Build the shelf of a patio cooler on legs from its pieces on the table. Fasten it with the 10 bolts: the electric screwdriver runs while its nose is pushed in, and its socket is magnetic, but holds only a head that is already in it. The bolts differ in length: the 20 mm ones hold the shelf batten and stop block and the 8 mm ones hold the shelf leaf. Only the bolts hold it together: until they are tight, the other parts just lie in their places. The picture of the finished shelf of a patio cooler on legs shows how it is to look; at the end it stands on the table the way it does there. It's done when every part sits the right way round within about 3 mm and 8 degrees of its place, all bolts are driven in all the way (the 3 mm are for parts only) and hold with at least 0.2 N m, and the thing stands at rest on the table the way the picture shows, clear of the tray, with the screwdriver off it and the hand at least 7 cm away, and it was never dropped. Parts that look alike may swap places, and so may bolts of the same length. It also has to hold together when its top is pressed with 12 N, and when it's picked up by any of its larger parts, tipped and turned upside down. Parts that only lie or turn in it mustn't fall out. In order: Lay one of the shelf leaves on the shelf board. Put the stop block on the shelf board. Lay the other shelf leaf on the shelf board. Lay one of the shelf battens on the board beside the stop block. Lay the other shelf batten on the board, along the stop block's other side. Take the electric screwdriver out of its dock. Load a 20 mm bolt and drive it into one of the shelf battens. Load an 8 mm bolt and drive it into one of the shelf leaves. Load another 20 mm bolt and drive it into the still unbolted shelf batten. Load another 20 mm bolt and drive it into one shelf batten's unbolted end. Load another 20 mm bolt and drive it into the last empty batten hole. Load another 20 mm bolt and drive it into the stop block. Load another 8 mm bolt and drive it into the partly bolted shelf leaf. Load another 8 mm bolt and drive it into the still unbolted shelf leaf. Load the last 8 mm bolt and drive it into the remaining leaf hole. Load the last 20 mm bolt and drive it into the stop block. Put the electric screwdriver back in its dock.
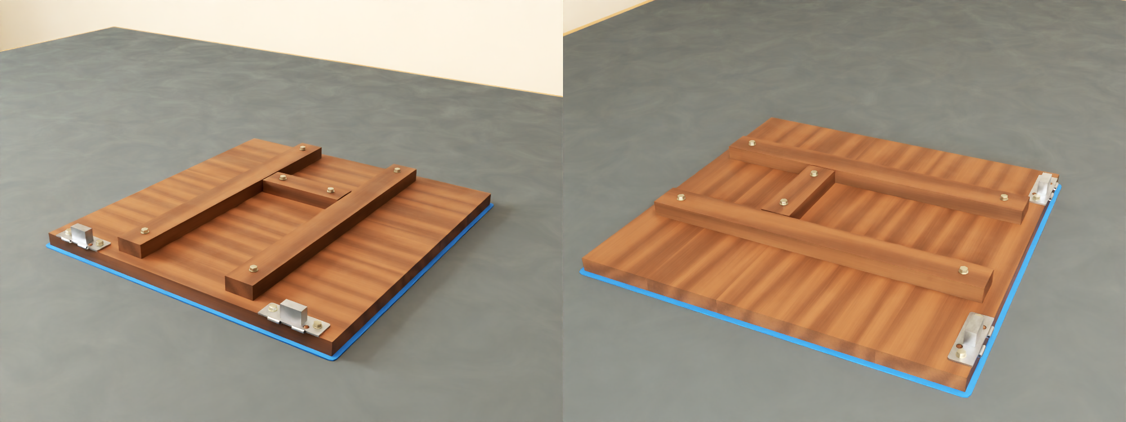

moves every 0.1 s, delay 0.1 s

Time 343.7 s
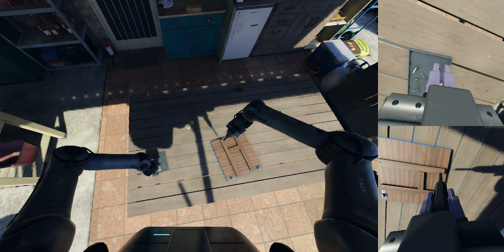C568 R569695313501600504438497579029e615594270 L445742261501600501407502464010e395615264 E500569

hold
hold
hold
hold
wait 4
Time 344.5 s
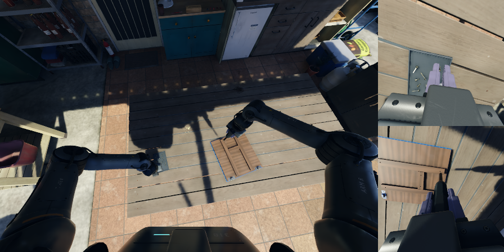C568 R569695313501600504438497579029e615594270 L445742261501600501407502464010e395615264 E500569

hold
hold
hold
R501500500 L501502500
R502505500 L501507500
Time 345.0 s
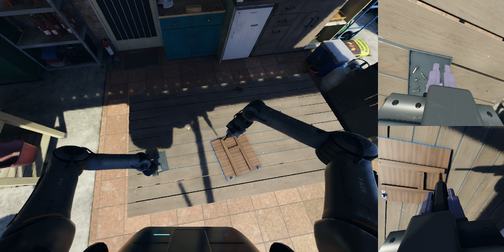C568 R569695313501600504438497579029e615594269 L445743261501600501407502464010e395615264 E500569

R502511499 L500512499
R501512499 L500513499
R500509499 L500510500
R501504500 L501505501
